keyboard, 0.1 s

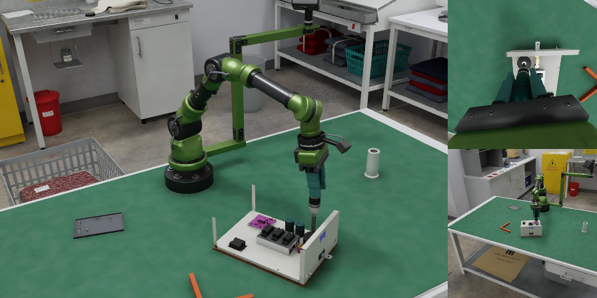R 214 707 1127, 14 99 -7, -45 0 -89, 32. Camera 905, -2 46 89, 100 4 0

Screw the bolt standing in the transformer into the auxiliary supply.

> x31
